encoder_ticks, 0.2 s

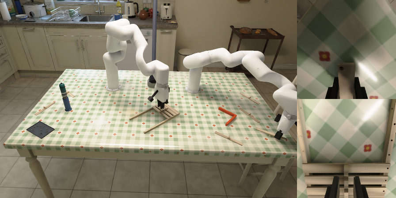R joints 49 19 0 117 1 44 98, 398 59 88, 0 0 -100, -76 -65 0, 20. L joints -38 61 -1 54 1 67 8, 602 759 38, -3 -3 -100, 72 -69 0, 18. Camera 1507 12 891, -82 -3 -57, -4 100 1
2609,2268,2043,3375,2055,2551,3160,20,1614,2746,2042,2659,2058,2811,2134,18

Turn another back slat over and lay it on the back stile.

2605,2257,2042,3387,2052,2549,3146,20,1614,2742,2042,2658,2058,2816,2134,0
